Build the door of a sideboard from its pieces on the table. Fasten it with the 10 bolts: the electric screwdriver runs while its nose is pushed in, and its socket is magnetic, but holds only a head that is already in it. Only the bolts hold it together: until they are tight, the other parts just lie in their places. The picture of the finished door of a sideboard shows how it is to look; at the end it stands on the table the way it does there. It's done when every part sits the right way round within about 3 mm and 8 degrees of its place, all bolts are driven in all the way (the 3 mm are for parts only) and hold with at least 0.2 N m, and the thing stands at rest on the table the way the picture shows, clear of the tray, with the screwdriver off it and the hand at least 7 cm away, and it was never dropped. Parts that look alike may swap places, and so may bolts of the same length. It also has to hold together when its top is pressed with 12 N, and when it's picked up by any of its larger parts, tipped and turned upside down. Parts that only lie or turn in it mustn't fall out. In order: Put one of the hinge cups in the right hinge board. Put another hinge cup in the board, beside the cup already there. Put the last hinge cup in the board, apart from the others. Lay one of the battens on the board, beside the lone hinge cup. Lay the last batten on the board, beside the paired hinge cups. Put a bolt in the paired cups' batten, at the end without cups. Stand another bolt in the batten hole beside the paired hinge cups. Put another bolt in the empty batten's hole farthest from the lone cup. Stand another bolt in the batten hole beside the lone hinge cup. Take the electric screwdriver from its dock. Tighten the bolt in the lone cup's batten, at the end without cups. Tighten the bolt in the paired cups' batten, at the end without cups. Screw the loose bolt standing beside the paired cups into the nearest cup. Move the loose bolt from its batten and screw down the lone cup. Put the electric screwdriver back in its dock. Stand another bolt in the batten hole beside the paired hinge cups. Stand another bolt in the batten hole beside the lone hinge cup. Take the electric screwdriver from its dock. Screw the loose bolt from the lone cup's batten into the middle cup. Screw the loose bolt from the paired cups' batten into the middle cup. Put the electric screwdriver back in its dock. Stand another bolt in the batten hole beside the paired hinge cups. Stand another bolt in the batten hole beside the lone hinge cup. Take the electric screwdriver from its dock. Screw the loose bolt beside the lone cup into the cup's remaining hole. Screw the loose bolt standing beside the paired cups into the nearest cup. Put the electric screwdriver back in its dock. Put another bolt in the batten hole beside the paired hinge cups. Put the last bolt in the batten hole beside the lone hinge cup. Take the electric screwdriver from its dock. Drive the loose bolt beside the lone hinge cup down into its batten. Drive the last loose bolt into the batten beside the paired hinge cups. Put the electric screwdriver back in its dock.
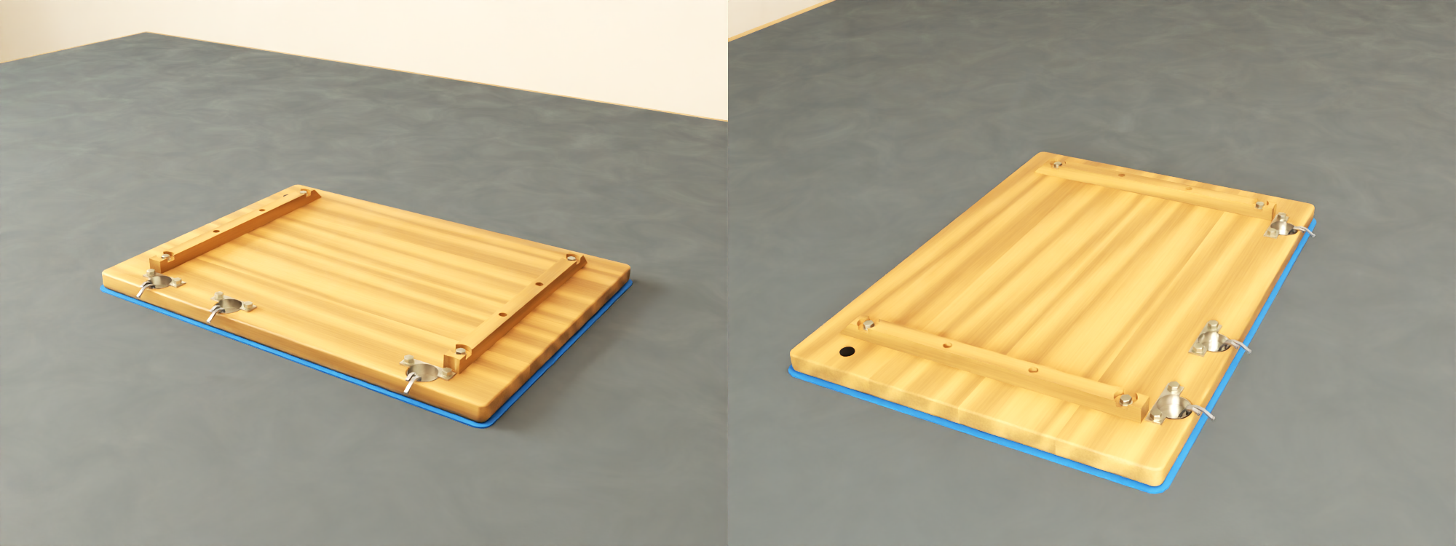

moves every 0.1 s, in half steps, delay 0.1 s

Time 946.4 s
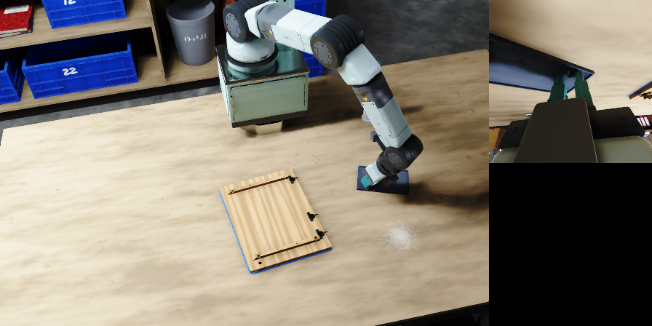C545 R573790511477590538414500449011e544675521

hold
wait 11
R500500500498500499500
R500498500495500497500
R500498500490500494500
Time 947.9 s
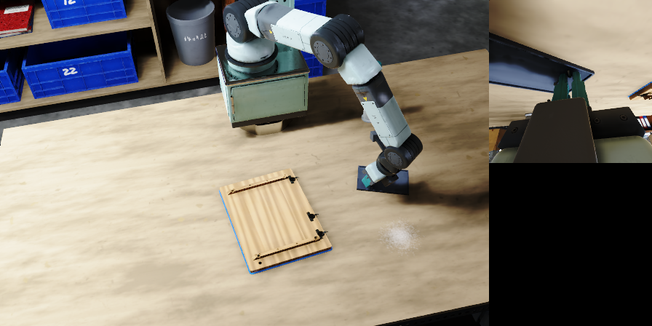C545 R573790511478590537414500449010e544675522

R500500500481500488500
R500500500474500486500
R498500500472500484500
R498502500471500482500
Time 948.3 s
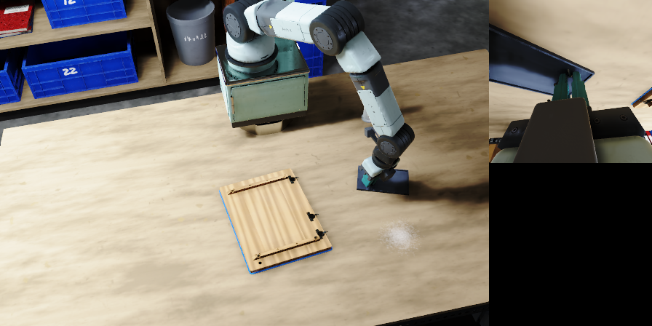C545 R573790512485596523414499449010e544668524

R499502502471500482500
R500502502471500482500
R500504502474500484500
R500506500476500485500
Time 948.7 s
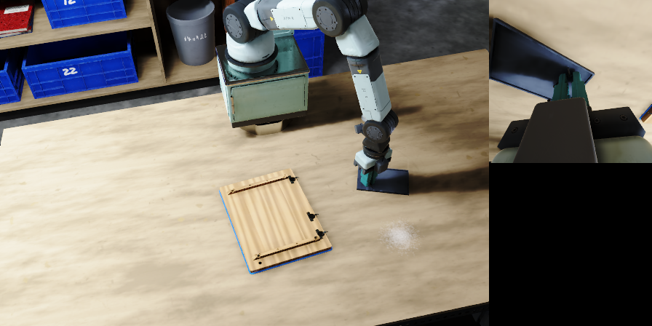C545 R573791512498600502414500449010e546659530

R500506500486500491500
R500504502
hold
hold
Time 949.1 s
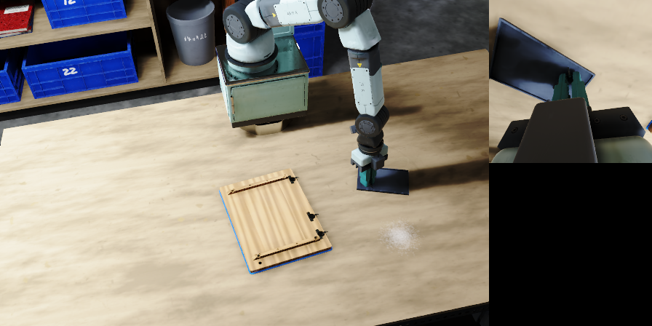C545 R573792512504600493414500449010e549657535

R500502500500500500490
hold
hold
hold
hold
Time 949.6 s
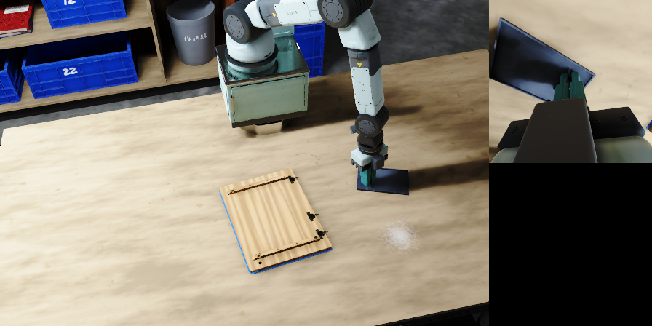C545 R573792512504600493414500449006e549657535

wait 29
R500500500
R500488500
R498474499
R485458499500494500500
R467452501501486504500
